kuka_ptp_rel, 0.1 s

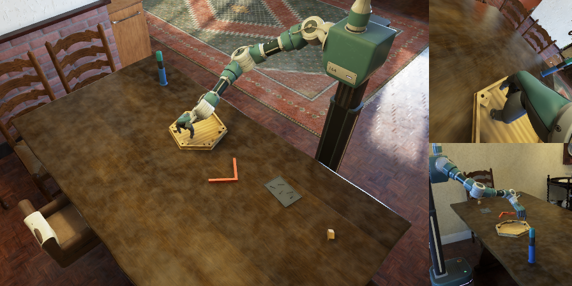R joints 42 48 -55 67 24 -76 99, 579 -458 831, 2 -1 -100, 27 -96 2, 34, tips 15 14 124, 15 80 126, 7 44 74, -10 40 66, -21 39 60. Torso joints 791. Base. Camera 1262 528 2011, -46 -52 -72, -73 68 -2

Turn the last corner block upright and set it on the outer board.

PTP_REL {A1 0.04, A2 -0.06, A3 -0.49, A4 1.79, A5 -0.24, A6 -1.21, A7 -1.06}
GRIP(33.6)
